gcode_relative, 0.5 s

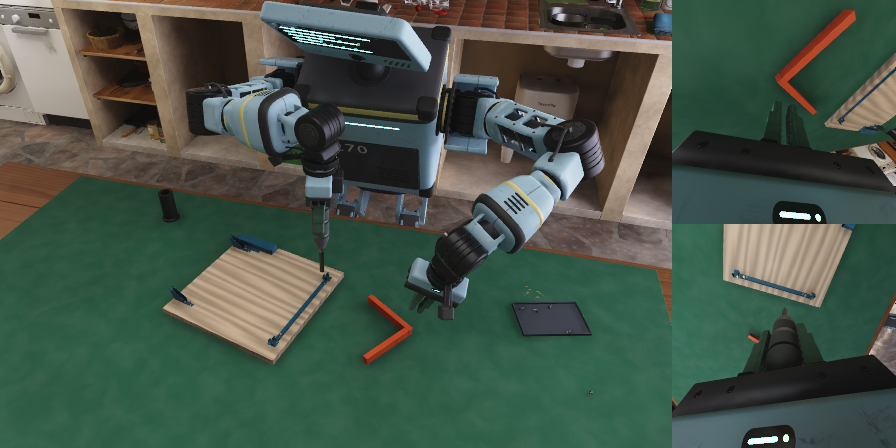R 511 -12 253, 1 -4 -100, -97 -26 0, 35. L 524 203 81, -19 -33 -92, 3 -94 33, 8. Base. Camera 1317 261 889, -76 -23 -60, -27 96 -1

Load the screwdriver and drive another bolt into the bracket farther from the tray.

T1 G91 G1 X-0.2 Y0.6 Z0.1 A0.0 B0.0 C0.0 S25.2
T2 G91 G1 X21.5 Y106.9 Z-4.3 A13.7 B3.4 C39.2 S9.0
